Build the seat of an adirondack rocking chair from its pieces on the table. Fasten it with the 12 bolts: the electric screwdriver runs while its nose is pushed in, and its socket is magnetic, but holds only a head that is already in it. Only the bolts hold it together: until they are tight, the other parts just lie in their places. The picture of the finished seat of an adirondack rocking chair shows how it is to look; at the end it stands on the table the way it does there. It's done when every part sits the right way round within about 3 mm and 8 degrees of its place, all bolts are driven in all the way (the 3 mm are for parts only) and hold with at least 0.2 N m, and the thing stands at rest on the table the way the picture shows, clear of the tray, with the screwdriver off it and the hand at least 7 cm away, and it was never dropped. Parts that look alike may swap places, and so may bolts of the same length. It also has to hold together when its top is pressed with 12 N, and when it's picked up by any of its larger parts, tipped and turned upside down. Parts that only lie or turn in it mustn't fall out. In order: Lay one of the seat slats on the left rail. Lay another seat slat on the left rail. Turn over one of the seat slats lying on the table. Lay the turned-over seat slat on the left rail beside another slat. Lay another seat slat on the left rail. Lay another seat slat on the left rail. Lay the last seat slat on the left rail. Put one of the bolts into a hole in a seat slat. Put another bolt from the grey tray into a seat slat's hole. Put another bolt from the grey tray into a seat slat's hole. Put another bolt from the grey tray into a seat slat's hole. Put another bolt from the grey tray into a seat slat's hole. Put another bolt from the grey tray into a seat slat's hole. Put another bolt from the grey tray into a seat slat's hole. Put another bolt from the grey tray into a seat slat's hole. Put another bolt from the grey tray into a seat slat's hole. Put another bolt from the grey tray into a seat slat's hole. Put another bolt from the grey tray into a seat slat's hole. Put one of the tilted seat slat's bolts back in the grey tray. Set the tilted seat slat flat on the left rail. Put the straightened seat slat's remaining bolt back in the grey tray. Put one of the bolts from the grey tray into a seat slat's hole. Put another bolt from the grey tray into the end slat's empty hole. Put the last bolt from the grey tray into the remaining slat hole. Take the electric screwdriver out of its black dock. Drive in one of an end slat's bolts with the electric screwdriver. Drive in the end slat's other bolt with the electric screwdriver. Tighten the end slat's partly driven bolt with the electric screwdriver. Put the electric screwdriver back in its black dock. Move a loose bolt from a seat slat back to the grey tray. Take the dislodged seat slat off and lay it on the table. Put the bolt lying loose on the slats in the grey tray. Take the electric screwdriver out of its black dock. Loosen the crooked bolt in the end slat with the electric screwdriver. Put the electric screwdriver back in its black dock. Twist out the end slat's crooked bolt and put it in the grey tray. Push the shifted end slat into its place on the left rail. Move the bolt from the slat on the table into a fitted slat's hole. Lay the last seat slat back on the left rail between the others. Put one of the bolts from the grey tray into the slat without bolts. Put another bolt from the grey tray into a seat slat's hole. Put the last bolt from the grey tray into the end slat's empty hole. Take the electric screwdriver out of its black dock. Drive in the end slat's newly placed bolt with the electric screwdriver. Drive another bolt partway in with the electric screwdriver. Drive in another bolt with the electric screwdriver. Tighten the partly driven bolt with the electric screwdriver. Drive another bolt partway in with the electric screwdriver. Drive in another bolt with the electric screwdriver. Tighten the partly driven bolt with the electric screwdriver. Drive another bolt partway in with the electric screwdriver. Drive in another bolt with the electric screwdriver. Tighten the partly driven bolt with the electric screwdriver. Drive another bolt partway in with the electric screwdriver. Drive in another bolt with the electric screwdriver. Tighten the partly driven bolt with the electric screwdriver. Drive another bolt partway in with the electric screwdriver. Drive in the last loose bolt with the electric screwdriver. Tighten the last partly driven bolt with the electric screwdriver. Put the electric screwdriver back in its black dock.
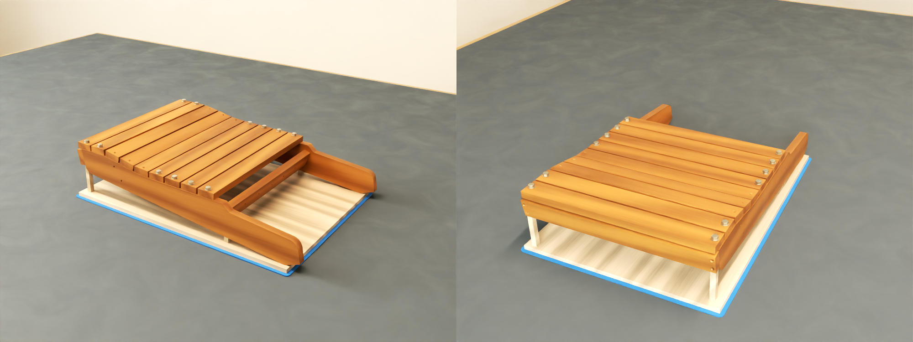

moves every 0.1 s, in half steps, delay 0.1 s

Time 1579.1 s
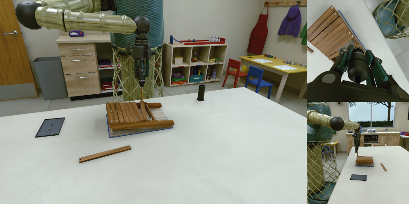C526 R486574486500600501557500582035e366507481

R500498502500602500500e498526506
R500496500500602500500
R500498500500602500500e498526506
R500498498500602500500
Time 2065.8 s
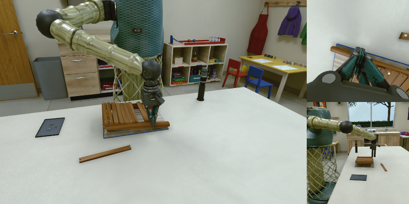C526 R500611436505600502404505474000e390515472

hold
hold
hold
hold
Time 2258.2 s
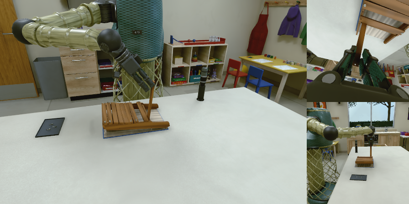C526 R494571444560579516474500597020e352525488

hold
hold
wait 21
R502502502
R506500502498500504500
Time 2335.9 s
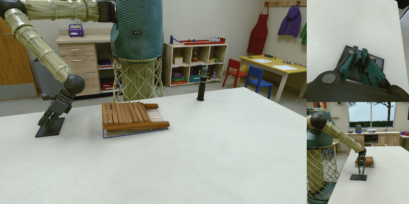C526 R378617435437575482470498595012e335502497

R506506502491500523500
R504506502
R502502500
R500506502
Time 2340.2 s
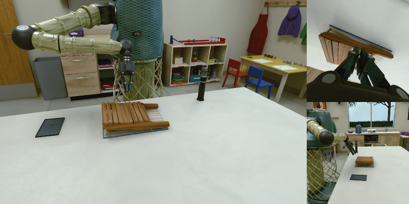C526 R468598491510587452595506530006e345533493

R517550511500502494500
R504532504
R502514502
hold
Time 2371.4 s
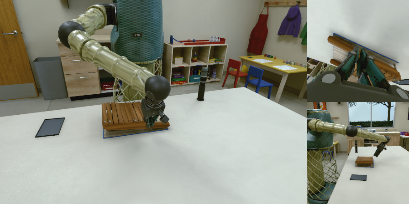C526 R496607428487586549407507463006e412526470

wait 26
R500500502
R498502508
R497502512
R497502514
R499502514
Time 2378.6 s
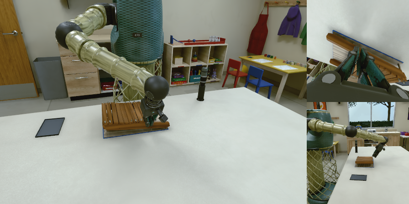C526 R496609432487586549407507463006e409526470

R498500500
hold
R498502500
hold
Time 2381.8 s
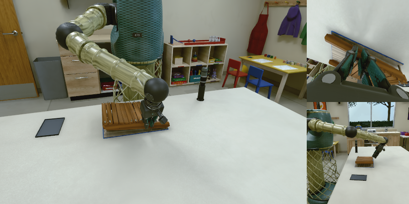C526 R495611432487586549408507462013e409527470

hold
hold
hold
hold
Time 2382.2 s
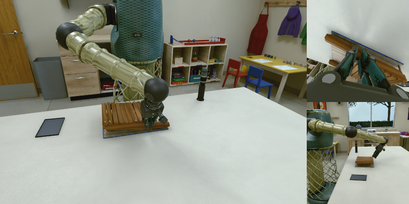C526 R496611432487586549408507462013e409527470

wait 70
R500498500
R500480500
R502458502
R511434511
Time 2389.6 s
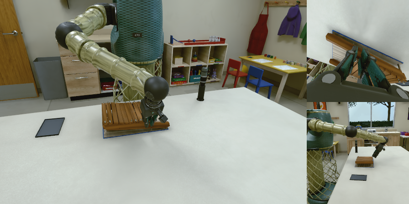C526 R496608432487586549408507462013e409526470

R522424525498500500500
R539430544494502498500
R552446561490502499540
R561460572490502499540
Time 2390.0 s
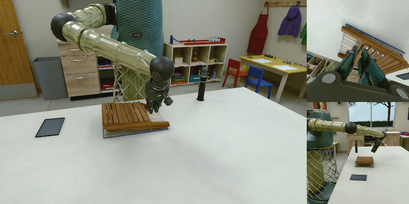C526 R502594439488588546407507463013e406518470

R565466576488504499540
R567470578488504499518
R567468578488504497500
R569470580488504497500
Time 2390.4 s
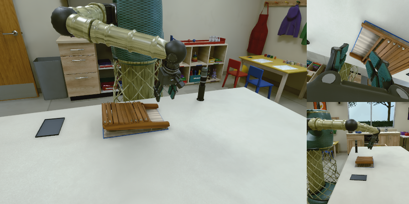C526 R516586455489592537407504464060e408512469

R567470578488504497500
R567470578488504497500
R567470576488504497500
R567468576490504497500
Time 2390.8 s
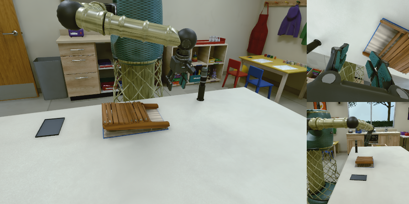C526 R530580472492596528406502467060e415506469

R565470578488502497500
R565470578488502497500
R567468578488504497500e563476506
R567470578488504497500
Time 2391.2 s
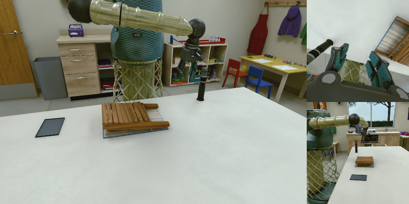C526 R544573488495598519405501469060e427499469

R567470580488504497500
R567472578488504497500
R567468576488504495500
R565468578488502495500
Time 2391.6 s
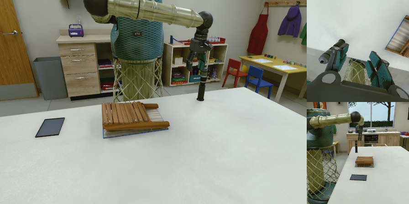C526 R557567503497599511404500471060e443492472

R563468576488502497500
R563474574490504497500
R560480568494502496500
R541502548496500498500
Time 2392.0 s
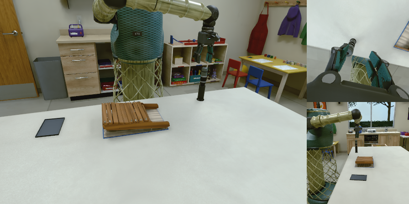C526 R573561521500600501403500474060e460485478

R522520527
R507520510
hold
R500500500
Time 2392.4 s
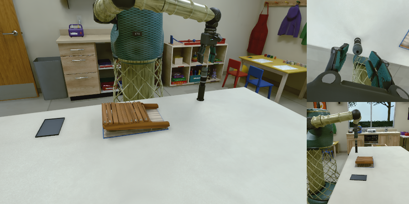C526 R577563527500600500404500474060e468485481

hold
hold
hold
hold
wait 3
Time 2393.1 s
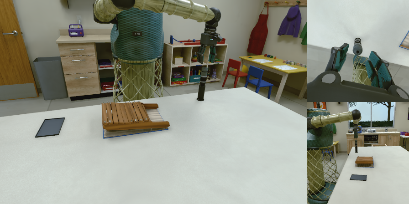C526 R577563527500600500404500474060e468485481

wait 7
R500506500
R500526500
R500548500
R500570500
R500580500500502500488
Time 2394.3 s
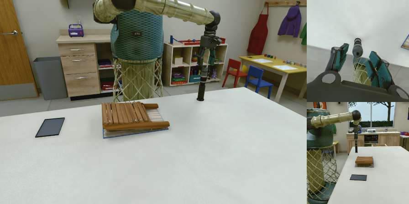C526 R577567527500600500404500474060e469488481

R502576500
R502566502
R500550502
R498532500
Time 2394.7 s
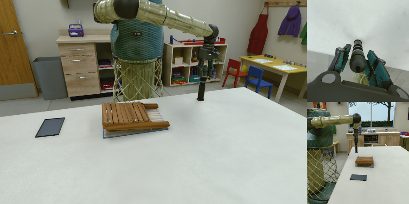C526 R578585527500600500403500474049e471496481

R500514500
hold
hold
R498500500500500500460
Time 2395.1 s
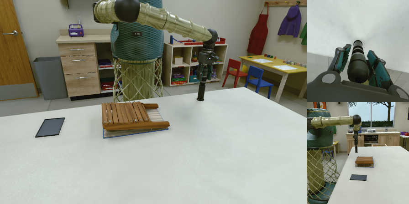C526 R578589527500600500403500474048e471499481

R498500500500500500460
R500500500500500500460
R500500500500500500490
R500500500500500500490
R500500500500500500490
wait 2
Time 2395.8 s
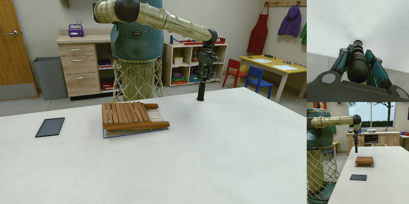C526 R578589527500600500403500474035e471499481

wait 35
R500496500
R500480500
R500456500
R500428502
R500408502
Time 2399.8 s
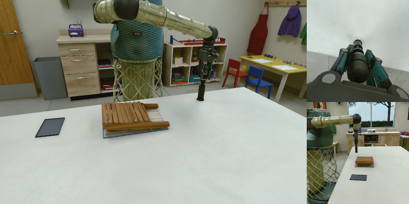C526 R578585527500600500403500474035e471496481

R500400502
R496402496
R480414475
R461434454
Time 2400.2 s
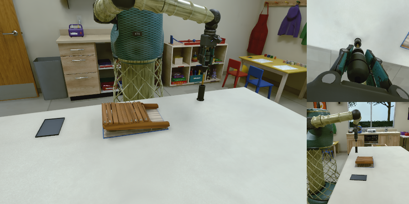C526 R577565527500600500403500474035e468485481

R448464435
R439490422e422506473
R437502418
R437504420
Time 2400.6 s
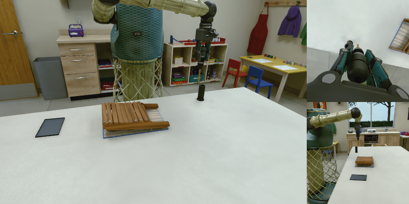C526 R567556514501600500403501474035e454482476

R437504422
R435506422
R435506422
R437504422
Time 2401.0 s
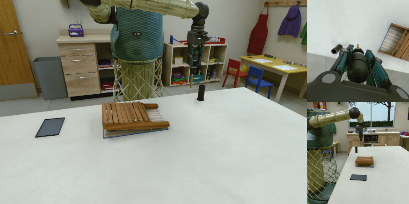C526 R551558494501600500403501474035e436483472

R437504422
R437504422
R435506422
R437506422
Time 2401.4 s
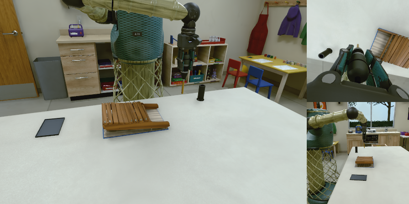C526 R539560479500600500403500474035e420485470

R437504422
R435504420e438514500
R435504422
R437506422
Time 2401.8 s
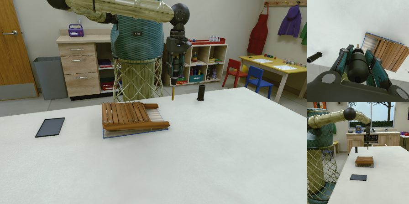C526 R525561462500600500403500474035e406487470

R437506424
R437504422
R437502422
R437504424
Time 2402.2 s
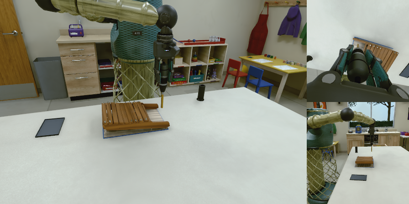C526 R509563443500600500403500474035e395489471

R441508427
R448514435e472518504
R465524456
R483530479
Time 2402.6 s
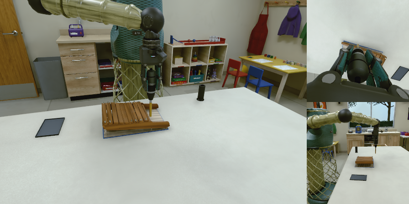C526 R497566428500600501403500475035e387491473

R498518494
R502504500
hold
hold
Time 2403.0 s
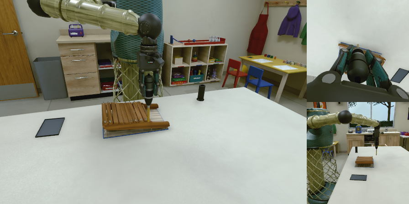C526 R496570426500600500403500474035e386494473

hold
hold
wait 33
R498496506
R497494518
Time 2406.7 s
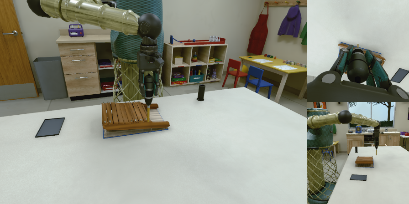C526 R496570426500600500403500474035e386494473

R494492528
R492494535
R490496535
R492500533
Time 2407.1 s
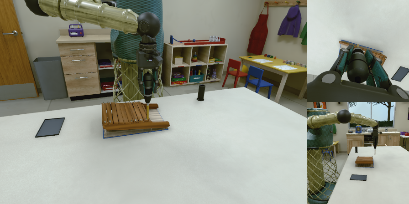C526 R495569430500600500403500474035e383493473

R494506528
R495514522
R497514514
R498510506
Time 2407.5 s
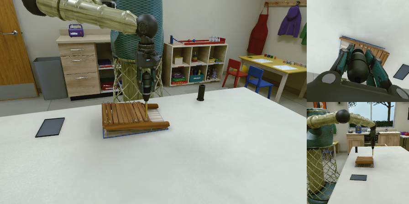C526 R493571437500600500403500474035e380493474

R500504502
R500502502
R500500502
R500500502
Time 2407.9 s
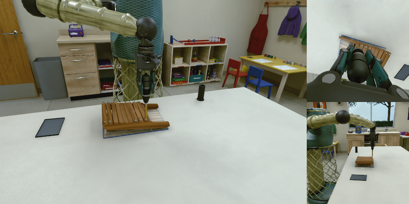C526 R493573438500600500403500474035e380494474

hold
R500498498
hold
R502498498
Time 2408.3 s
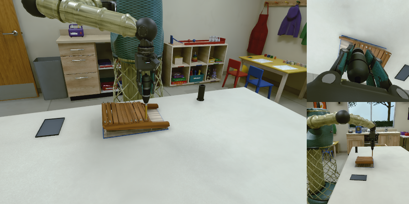C526 R493574438501600500403500474035e380494474

hold
R504496502
R504496504
R502498504
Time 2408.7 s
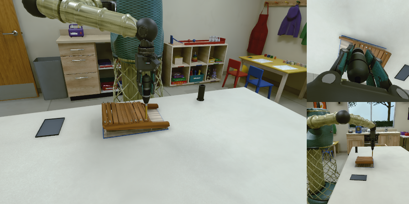C526 R493574438500600500403500474035e381494474

R500498504
R498498502
R496498502
R498498500
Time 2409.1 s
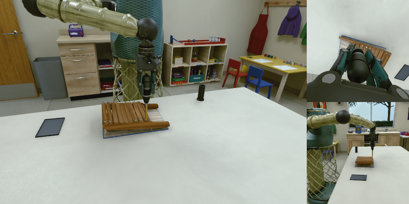C526 R493574438500600499403500474035e381494474

R500498498
hold
R502500500
hold
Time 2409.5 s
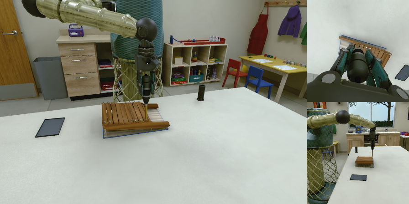C526 R493574438500600500403500474035e380494474

R500500502
R500502502
R500504502
hold
